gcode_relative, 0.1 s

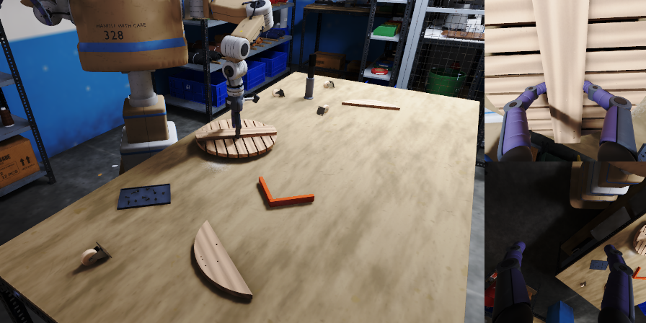R 274 -303 439, 0 0 -100, 0 100 0, 126, tips 0 -74 146, 0 74 147. L 393 342 45, 0 0 -100, 100 -5 0, 53, tips 0 34 146, 0 -35 146. Base. Camera 1530 97 606, -84 20 -51, 23 97 0

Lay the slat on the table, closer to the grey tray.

T1 G91 G1 X-0.1 Y-0.4 Z0.0
T2 G91 G1 X-2.8 Y-15.0 Z-0.7 A0.0 B0.0 C0.0 S37.9
